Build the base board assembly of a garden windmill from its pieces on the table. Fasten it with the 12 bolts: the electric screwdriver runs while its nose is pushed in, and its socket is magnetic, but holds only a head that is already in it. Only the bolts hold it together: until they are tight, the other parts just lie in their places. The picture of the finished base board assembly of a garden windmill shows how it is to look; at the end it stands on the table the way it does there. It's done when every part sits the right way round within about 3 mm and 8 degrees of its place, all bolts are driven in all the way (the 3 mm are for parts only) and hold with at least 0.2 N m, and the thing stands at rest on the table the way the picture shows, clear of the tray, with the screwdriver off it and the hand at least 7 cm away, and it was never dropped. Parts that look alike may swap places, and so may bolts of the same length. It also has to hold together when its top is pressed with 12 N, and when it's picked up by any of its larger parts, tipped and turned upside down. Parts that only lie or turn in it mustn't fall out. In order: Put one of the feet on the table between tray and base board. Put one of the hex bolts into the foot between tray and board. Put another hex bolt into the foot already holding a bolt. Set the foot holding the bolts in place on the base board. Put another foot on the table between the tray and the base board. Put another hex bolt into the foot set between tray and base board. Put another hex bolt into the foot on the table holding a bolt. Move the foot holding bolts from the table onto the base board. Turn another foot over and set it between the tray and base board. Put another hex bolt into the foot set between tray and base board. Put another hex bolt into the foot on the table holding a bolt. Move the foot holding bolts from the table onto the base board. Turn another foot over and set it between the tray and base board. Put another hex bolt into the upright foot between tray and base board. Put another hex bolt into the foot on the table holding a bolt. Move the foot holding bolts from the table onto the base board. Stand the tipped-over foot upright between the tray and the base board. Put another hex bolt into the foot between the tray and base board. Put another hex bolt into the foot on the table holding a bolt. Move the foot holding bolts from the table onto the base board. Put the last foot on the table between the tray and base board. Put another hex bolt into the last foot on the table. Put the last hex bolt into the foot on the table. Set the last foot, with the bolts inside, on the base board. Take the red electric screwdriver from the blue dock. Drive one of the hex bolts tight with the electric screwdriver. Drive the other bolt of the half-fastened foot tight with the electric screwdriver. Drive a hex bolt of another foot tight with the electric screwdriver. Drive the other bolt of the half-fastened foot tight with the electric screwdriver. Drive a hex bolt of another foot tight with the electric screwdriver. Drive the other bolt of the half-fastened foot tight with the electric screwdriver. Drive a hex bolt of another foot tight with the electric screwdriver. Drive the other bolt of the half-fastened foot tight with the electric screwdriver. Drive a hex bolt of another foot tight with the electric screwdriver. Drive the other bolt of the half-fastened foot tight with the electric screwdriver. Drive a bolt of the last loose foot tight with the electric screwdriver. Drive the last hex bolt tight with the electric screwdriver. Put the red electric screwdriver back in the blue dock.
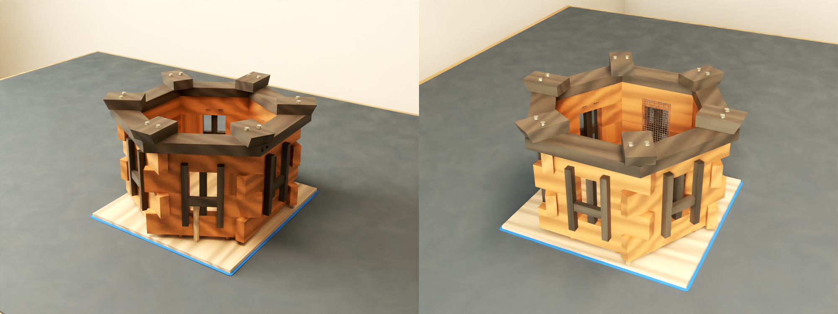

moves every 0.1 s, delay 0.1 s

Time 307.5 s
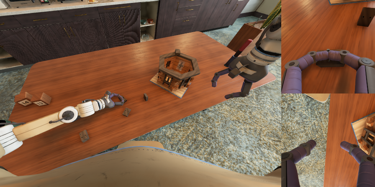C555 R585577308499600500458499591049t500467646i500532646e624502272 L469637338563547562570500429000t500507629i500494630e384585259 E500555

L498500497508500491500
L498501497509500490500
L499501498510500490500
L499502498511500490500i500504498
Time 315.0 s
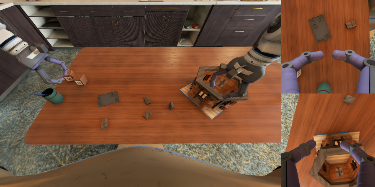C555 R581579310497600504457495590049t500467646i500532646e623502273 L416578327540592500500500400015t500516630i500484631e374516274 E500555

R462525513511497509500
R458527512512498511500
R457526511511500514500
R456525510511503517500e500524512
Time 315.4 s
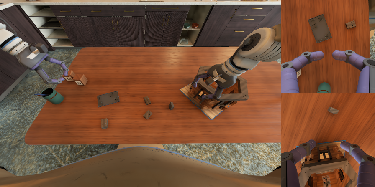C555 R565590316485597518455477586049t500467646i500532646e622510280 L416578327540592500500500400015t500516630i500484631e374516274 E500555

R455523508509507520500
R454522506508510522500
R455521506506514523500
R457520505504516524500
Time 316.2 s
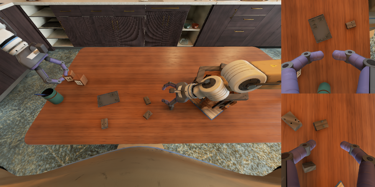C555 R529608323449572546514454588049t500467646i500532646e618538289 L416578327540592500500500400015t500516630i500484631e374516274 E500555

R476516502494527519500
R480515503494527517500
R486511501494522513500e485537501
R490508499495516509500e492553487
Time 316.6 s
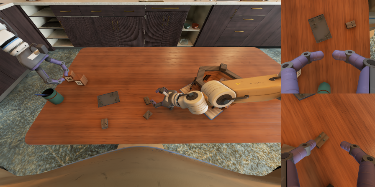C555 R520614325452565559555471578049t500467646i500532646e611554292 L416578327540592500500500400015t500516630i500484631e374517274 E500555

R493507499495514506500e493569473
R495507501494515505500e485573465
R494509501492520507500e470573459
R494515501490525508500e462564461
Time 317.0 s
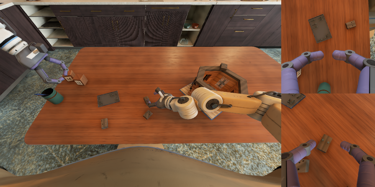C555 R517617326459566562573483566049t500467646i500532646e605582279 L416578327540592500500501400015t500516630i500484631e374516274 E500555

R494521499491523507500
R494522498495517505500e492504501
R498520498498510502500
R501517499500504501500e505488511
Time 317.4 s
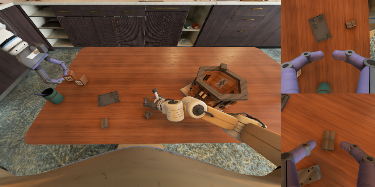C555 R515627326471571564590497544049t500467646i500532646e598590275 L416578327540592500500500400015t500516630i500484631e375516274 E500555

R502509500
R501502499
hold
hold
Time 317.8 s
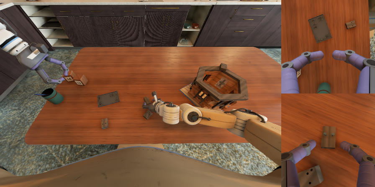C555 R515630326472570565590497543049t500467646i500532646e600587277 L416578327540592500500500400015t500516630i500484631e374516274 E500555

hold
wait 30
R501501500500501500500
R499504503500502500500
R498508507500503500500e492503502
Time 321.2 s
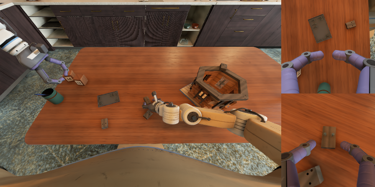C555 R515631327473570565591497541049t500467646i500532646e599587277 L416578327540592500500500400015t500516630i500484631e374516274 E500555

R496510510e491506499
R496511510500501501500e491508496
R497510509501501501500e492507496
R498507506
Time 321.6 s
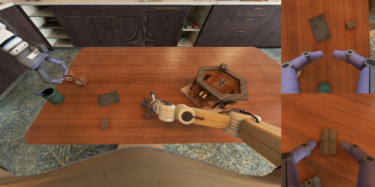C555 R513636332474570566592497539049t500467646i500532646e595590276 L416578327540592500500500400015t500516630i500484631e375516274 E500555

R500503502
hold
hold
Rt500509500i500491500
Rt500512500i500489500
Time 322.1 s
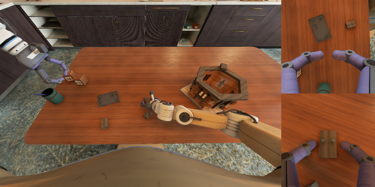C555 R513637333474570567592497539045t500469646i500531646e595590276 L416578327540592500500500400015t500516630i500484631e375516274 E500555

Rt500512500i500489500
Rt500505500i500490500
Rt500503499i500496499
Rt500513495i500481493
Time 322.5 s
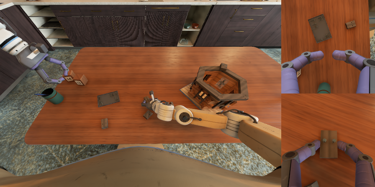C555 R513637333474570567592497539030t500477647i500524647e595590276 L416578327540592500500500400015t500516630i500484631e375516274 E500555

Rt500523490i500468485
Rt500527488i500463481
Rt500527488i500462481
hold
